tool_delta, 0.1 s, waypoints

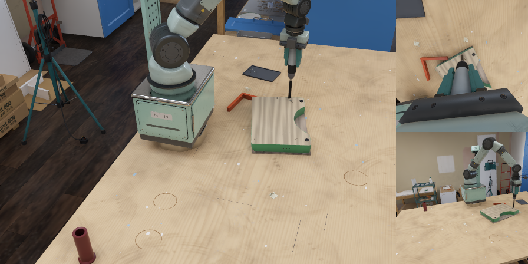R 319 789 1520, 2 100 3, 91 0 -41, 32. Camera 1749, -3 58 81, 100 5 0

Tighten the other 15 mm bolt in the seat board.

R500500502500498501468
